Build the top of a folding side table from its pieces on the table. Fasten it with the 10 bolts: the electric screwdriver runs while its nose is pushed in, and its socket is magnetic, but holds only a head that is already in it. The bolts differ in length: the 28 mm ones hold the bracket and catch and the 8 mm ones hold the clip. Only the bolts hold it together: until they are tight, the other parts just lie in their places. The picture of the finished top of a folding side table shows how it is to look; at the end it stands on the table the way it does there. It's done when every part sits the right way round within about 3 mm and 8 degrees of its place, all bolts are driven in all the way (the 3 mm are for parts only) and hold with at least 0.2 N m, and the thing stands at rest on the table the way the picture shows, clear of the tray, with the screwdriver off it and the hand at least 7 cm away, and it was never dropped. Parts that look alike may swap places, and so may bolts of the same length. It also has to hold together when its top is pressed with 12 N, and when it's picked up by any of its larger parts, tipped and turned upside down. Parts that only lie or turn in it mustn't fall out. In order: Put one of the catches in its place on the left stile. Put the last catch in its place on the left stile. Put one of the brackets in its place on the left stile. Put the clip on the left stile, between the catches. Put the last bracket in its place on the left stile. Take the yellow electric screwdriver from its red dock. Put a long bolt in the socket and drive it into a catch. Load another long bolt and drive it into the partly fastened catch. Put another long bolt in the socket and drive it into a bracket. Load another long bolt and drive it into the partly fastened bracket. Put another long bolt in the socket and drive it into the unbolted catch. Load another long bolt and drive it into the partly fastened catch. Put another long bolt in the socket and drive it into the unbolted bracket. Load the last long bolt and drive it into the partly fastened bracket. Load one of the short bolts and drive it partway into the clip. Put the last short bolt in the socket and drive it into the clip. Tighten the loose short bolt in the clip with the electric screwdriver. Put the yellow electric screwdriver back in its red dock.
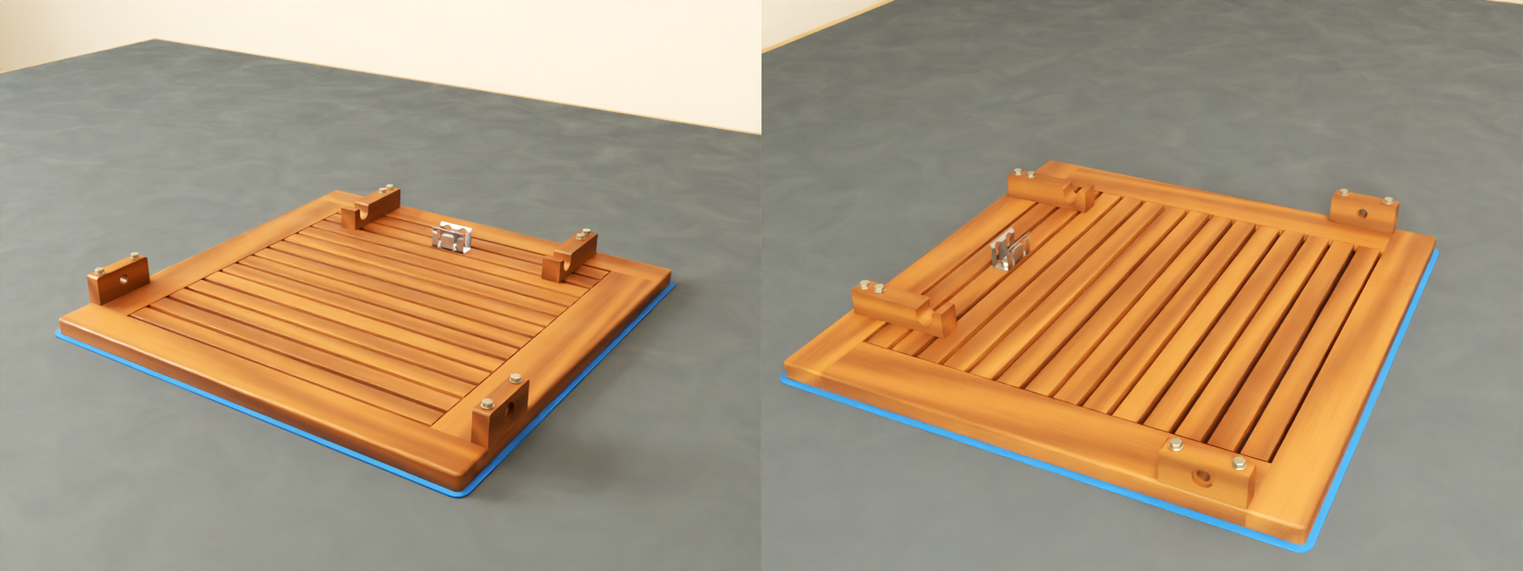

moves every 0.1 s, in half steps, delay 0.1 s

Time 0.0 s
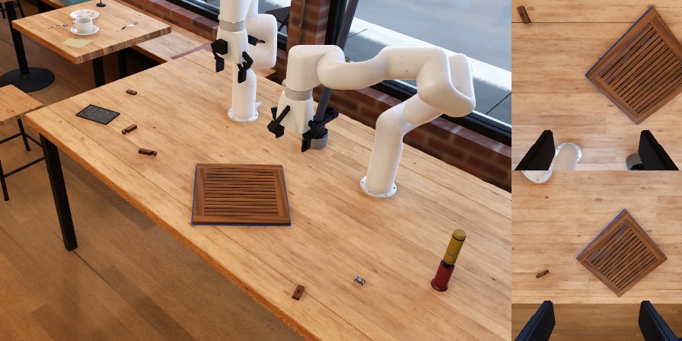C537 R489688621500600500574500433089e497641726 L537710564500600500426500567089e643655569

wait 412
R498500501500500500493
R491504505500504500500
R481510512499508498500
R464520522499514498500
R446526534498520497500
R426536544497526495500
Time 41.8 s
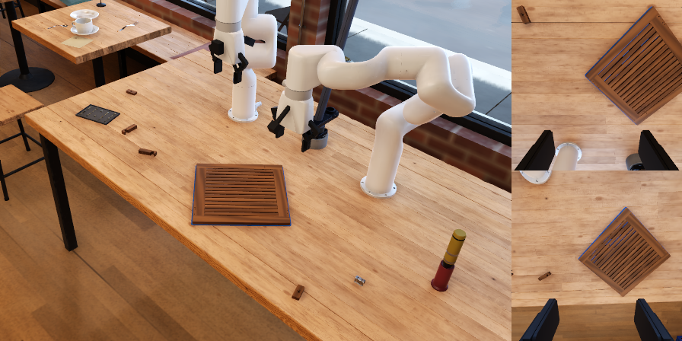C537 R485690623501600500570499429082e497641728 L537710564500600500426500567089e643655569

R413540549497532495500
R408546552497534495500
R409546554499534494500
R408546552499534494500
R409548551499536494500
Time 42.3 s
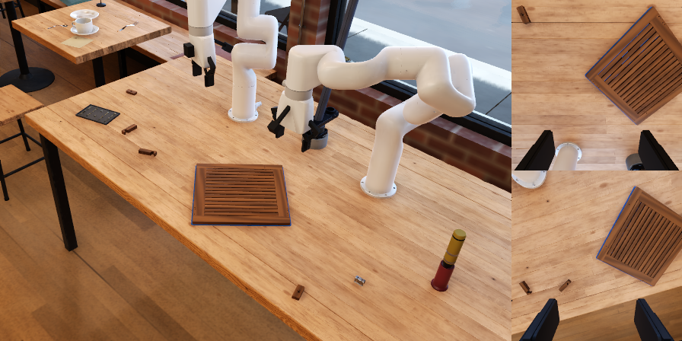C537 R464701636505600497548495413082e497643738 L537710564500600500426500567089e643655569

R413548549497534495500
R413552549499534494500
R416558550500534493500
R418562550500534493500
R419562552499534494500
